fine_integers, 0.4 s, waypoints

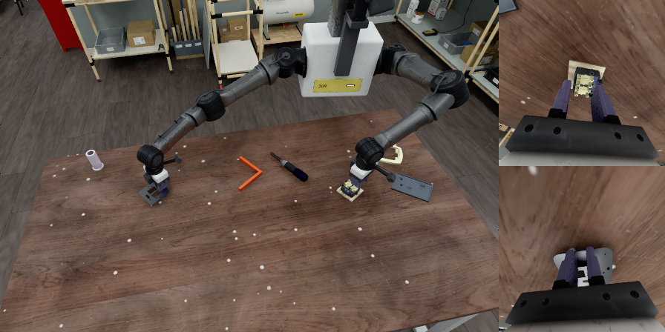R 469 -766 786, -1 -1 -100, 71 71 -1, 17. L 518 29 849, -5 6 -100, 65 -76 -8, 35. Base. Camera 1288 -386 1824, -66 -1 -75, 1 100 -2
46885,-76559,78643,-12038,-28949,194,1711,51762,2891,84862,-28797,-10687,446,3512,0,0,0

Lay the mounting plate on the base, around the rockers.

46959,-74828,82341,-12037,-28961,196,0,50449,6485,85950,-29421,-9361,282,3512,-8,1,0
